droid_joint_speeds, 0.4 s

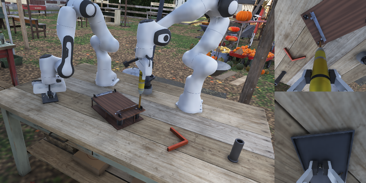R joints -7 25 -7 144 16 11 103, 487 -493 16, 0 0 -100, 74 -67 0, 10. L joints 38 -23 -2 150 -1 53 -11, 380 124 285, 0 1 -100, -75 -66 -1, 34. Camera 1263 511 648, -82 -38 -43, -45 89 8

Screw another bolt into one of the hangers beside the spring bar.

[0.00, 0.00, 0.00, 0.00, 0.00, 0.00, 0.00, 0.87, 0.00, 0.01, 0.00, 0.01, 0.00, -0.01, 0.00, 1.00]
